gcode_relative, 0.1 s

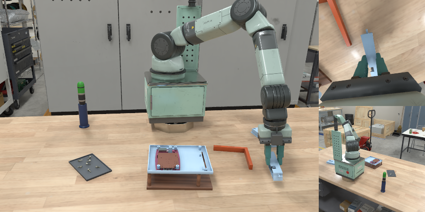R 466 262 69, 4 12 -99, 27 96 12, 26. Camera 1257 -218 573, -93 11 -35, 11 99 1

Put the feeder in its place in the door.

G91 G1 X-5.8 Y3.6 Z3.3 A3.4 B-0.7 C1.9 S0.0
